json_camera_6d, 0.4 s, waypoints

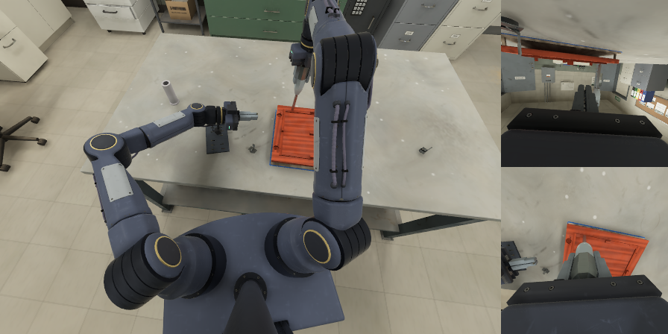R 188 -328 708, 0 45 89, 99 -12 6, 34. L 16 -205 769, 97 -4 22, -14 -88 45, 2. Base. Camera 687, 0 -45 -89
{"right": {"position": [0.188, -0.328, 0.708], "rotation": [-0.138, -0.882, 0.450, 0.990, -0.122, 0.064], "gripper": 0.034}, "left": {"position": [0.016, -0.205, 0.769], "rotation": [-0.178, 0.470, 0.864, -0.137, -0.882, 0.452], "gripper": 0.002}, "base": [0.000, 0.000, 0.000]}

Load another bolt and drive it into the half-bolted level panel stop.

{"right": {"position": [0.188, -0.328, 0.707], "rotation": [-0.138, -0.883, 0.449, 0.990, -0.122, 0.065], "gripper": 0.001}, "left": {"position": [0.016, -0.205, 0.769], "rotation": [-0.178, 0.470, 0.864, -0.137, -0.882, 0.451], "gripper": 0.000}, "base": [0.000, 0.000, 0.000]}
